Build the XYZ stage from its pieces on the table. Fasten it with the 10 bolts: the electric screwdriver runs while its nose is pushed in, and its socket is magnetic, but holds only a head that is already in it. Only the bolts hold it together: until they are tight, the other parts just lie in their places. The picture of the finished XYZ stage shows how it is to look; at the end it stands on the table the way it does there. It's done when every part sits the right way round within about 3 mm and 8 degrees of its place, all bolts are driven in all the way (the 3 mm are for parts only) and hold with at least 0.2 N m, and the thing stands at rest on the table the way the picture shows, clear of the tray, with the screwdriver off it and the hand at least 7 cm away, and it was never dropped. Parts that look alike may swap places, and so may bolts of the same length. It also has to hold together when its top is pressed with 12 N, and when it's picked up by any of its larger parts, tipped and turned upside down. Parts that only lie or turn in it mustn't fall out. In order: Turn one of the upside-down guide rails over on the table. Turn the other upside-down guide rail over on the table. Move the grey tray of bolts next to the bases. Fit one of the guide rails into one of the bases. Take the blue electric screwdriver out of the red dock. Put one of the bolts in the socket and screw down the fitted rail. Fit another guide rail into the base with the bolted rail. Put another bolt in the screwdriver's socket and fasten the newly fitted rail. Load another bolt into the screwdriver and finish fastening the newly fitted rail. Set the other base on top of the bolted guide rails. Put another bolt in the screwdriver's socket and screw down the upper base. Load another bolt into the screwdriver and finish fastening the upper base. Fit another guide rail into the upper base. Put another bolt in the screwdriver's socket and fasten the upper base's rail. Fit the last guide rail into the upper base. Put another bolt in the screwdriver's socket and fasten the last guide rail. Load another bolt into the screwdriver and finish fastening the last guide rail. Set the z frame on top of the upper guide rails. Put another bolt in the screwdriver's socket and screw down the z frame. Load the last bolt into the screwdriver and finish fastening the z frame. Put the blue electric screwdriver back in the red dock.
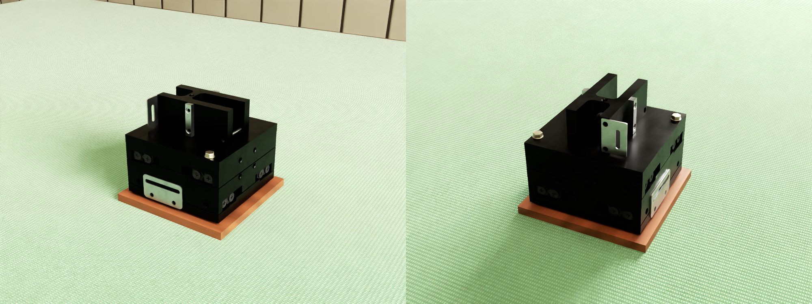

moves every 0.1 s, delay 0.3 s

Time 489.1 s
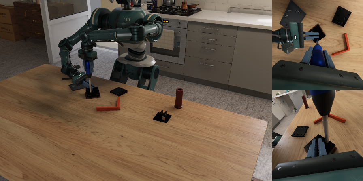C527 R431686626581546465460501409008e370644719 L429655620503600498583497445035e500592601

hold
L500505500500501500500
hold
L500506499
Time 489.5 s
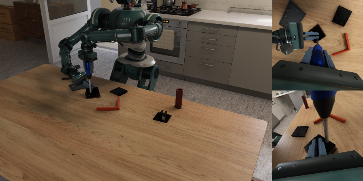C527 R431686626581546465459501409008e370644719 L429656621503600498583496444035e500592601

L500506499500501500500
hold
hold
hold
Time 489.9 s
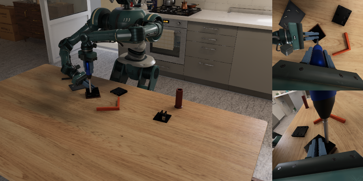C527 R431686626581546464459501409008e370644719 L429656621503600498582496443035e500592601

L500506500500501500500
hold
hold
hold
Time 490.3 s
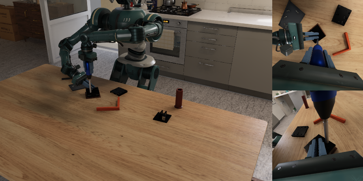C527 R431686626581546464459501409008e370644719 L428656621503600498582496443035e500592601

L501506499500501500500
hold
L500506499500501500500
L500506500500501500500
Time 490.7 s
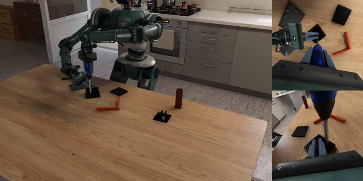C527 R431686626581546464459501409008e370644719 L428656621503600497581496442035e500592601

hold
hold
hold
L500506499500501500500
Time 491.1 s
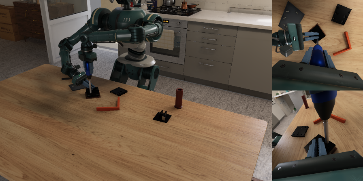C527 R431686626581546464459501409008e370644719 L428657621503600497580496441035e500592601

hold
L500506499500501500500
hold
L501505500500501500500
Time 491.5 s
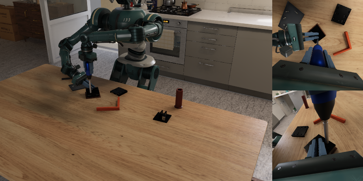C527 R431686626581546464459501409009e370644719 L428657621503600497580496440035e500593601

L501506500
hold
L500506499500501500500
hold
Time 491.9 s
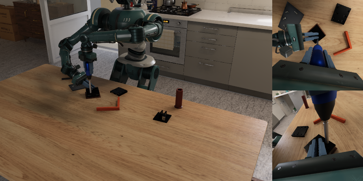C527 R431686626581546464459501409008e370644719 L428657621503600497579496439035e500593601

hold
hold
L500506500500501500500
hold
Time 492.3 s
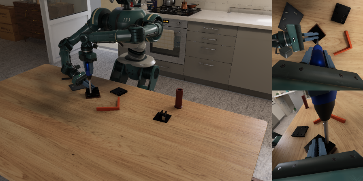C527 R431686626581546464459501409008e370644719 L428657621503600497578496438035e500593601

hold
hold
L501506499500501500500
hold
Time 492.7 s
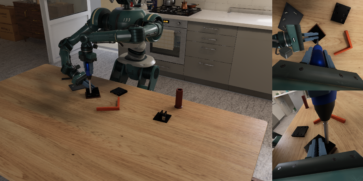C527 R431686626581546464459501409008e370644719 L428657621503600497578496438035e500593601

L501506499500501500500
L500506500500501500500
hold
L500506500500501500500
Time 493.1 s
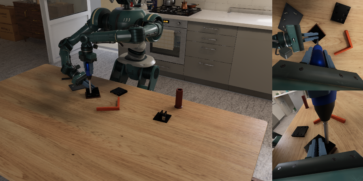C527 R431686626581546464459501409008e370644719 L428657621503600497577496437035e500593601

hold
hold
hold
L500506499501501500500
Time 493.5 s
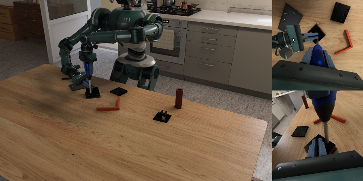C527 R431686626581546464459501409008e370644719 L428657621503600497576496436035e500593601

hold
R500500500500500500500 L500500500500500500500
hold
hold
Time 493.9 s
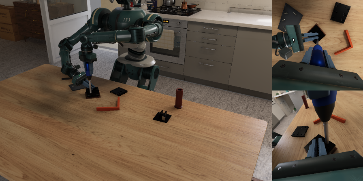C527 R431686626581546464459501409008e370644719 L428658620503600497577496436035e500593601

L500503500
hold
hold
hold
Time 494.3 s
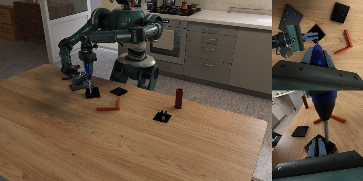C527 R431686626581546464459501409009e370644719 L428657620503600497577496436035e500593601

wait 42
R499501499
R499502499
R500502500 L500501500500498500500
R500503500 L500500500500496500500
L501496500500494500500
L501491500500492501500
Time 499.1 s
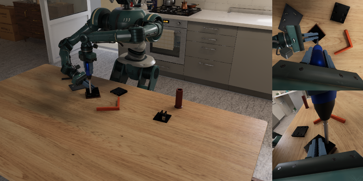C527 R431686626581546465460501409008e370644719 L428657621503600497577496436035e500593601

L504483498502488501500
R499502500 L508480496503484502500
R499496500 L515480493504476504500
R500487500501500501540 L522482491507468506500
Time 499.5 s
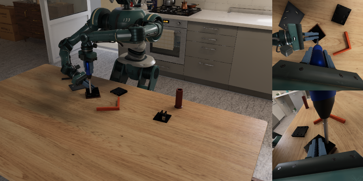C527 R431686626582546464460501409008e370644719 L429654621502600498583497444035e501591601

R500477501501500501540 L527482489509462507500
R498471504502501501540 L529483488511459506500
R490476513506503503540 L528483488513459505500e549498496
R481487523512505507540 L528484488514459503500
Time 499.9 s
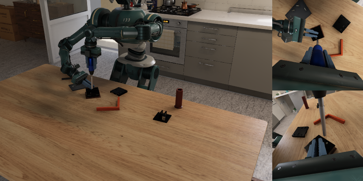C527 R431682626581546465459501409017e369642719 L436647618495600505598506480035e516589597

R472499532516507510540 L528484487515460502500
R466507539519509512540 L528484487517461502500
R464510542520511513540 L528483487518462501500
R463509542520513513540 L527484488518463500500e542501510
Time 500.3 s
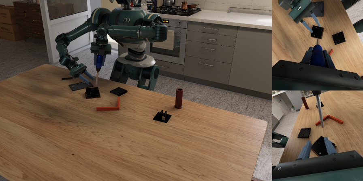C527 R425675632575556466454509412053e362631726 L448640613481597517590510541035e537589597

R464509542520514514500 L522487491515470500500
R464508542519514515500 L515491494511479500500
R464508542517514515500 L508495497507489499500
R462508543516515516500 L503497498503496499500
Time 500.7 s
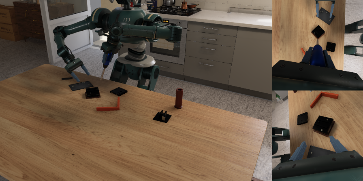C527 R409679650557578474436522426089e358620739 L459633608467590527555495583035e555590600

R462508543515516516500
R462508542514517517500
R462508541513516517500
R464508539511515516500
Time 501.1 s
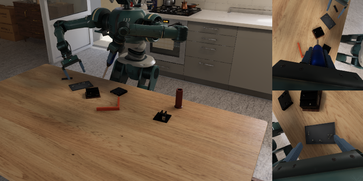C527 R395682666536592484420522445107e358615748 L462631607463588530542487590035e557591601

R470512532509513514500
R480516521506509509500
R490516511503504505500
R496513504
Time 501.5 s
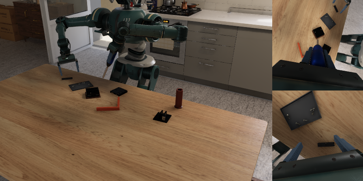C527 R377685686508600497404507472107e360610760 L462631607463588530542487590035e557591601

R500508501
hold
hold
hold
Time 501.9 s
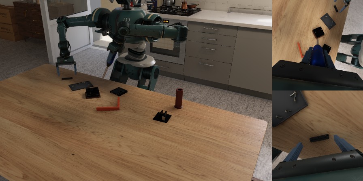C527 R373691690501600500403501478107e360611760 L462631607464588530543488590035e557591601

R500500499
hold
hold
hold
hold
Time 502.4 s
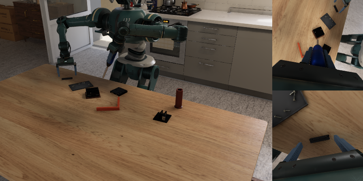C527 R373692690501600500403501477107e360611760 L462631607464588530543487590035e557591601

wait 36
R500500500500500500484
R500502500
R499505500
R498509501500501500500e499499497
R496512501
R496512500
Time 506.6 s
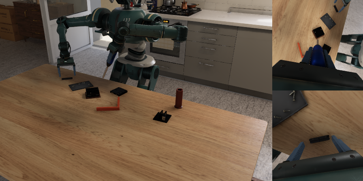C527 R373693690501600500403501477091e360612760 L462631607464588530543488590035e557591601

R498511501
R499507501
R499505501
hold
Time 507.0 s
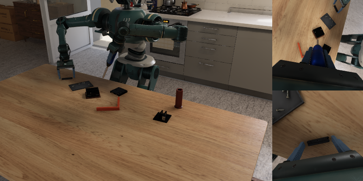C527 R372697690501600500402501478091e360612759 L462631607464588530543488590035e557591601

hold
R500500500500500500460
R500499500500500500460
R500499500500500500460
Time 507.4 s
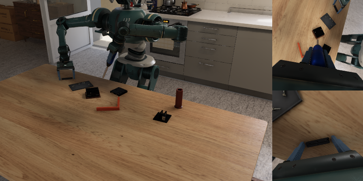C527 R371699690501600500402501478091e360613758 L462631607464588530543487590035e557591601

R500499500500500500460
R500500500500500500490
R500500500500500500490
R500500500500500500490
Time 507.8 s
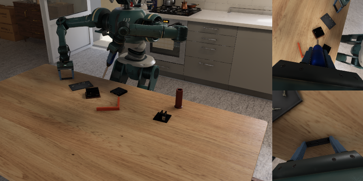C527 R371699690501600500402501478077e360613758 L462631607464588530543487590035e557591601

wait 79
R500497500
R500492500
R501484499500498500500
R504477496500494500500
R509476490500486500500
R516483483500474500500
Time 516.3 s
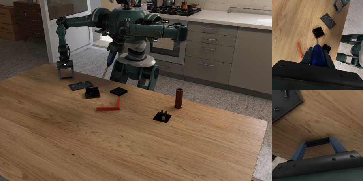C527 R372695690501600500403501477077e360612759 L462631607464588530543487590035e557591601

R522490477500463500500
R525494474501458500500
R526496473501456500500e494506463
R527496472500455500500
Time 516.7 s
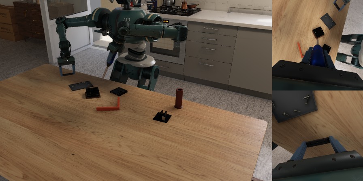C527 R377688685501600500413501451077e359611757 L462631607464588530543488590035e557591601

R527496473500456500500
R527496474500456500500
R527496473500455500500
R526496474500455500500
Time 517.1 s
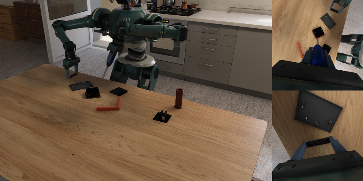C527 R390686671500600502467502405077e357615737 L462631607464588530543488590035e557591601

R527496474500455499500e505498460
R527496474500456499500
R527496473500455500500
R527496473500455500500 L500499500500500501500
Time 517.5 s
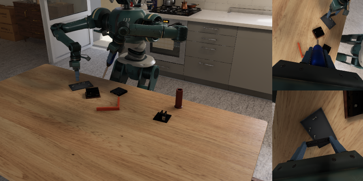C527 R401685661499600502524502403077e358617725 L462631607464588530543488590035e557591601

R526497473500455500500
R526496473501455500500
R526495473501455500500
R526496473500456500500
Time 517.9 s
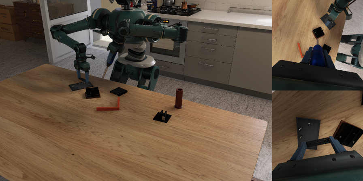C527 R415683649498600501584502445077e363616704 L462631607463588530543488590035e557592601

R524499476500461499500
R518505482500470500500
R511509489500481500500
R505510495
